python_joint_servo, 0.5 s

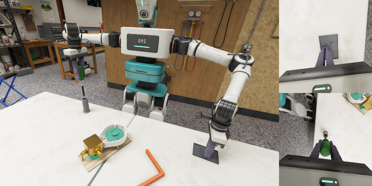R joints 90 72 -77 124 -83 101 -38, 359 -308 255, -1 0 -100, 100 2 0, 34. L joints 64 71 -89 89 -99 66 -71, 421 455 16, 0 0 -100, -100 2 0, 5. Torso joints 386. Base. Camera 933 280 540, -84 -30 -45, -36 93 4
right.servo_j([1.570, 1.254, -1.344, 2.164, -1.443, 1.759, -0.665])
right.gripper.move(0.034)
left.servo_j([1.121, 1.243, -1.562, 1.557, -1.723, 1.150, -1.247])
left.gripper.move(0.005)
torso.move(0.386)
base.move(0.000, 0.000, 0.000)

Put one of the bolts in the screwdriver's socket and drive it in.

right.servo_j([1.571, 1.254, -1.343, 2.164, -1.441, 1.761, -0.662])
right.gripper.move(0.000)
left.servo_j([1.120, 1.241, -1.562, 1.567, -1.729, 1.150, -1.235])
left.gripper.move(0.015)
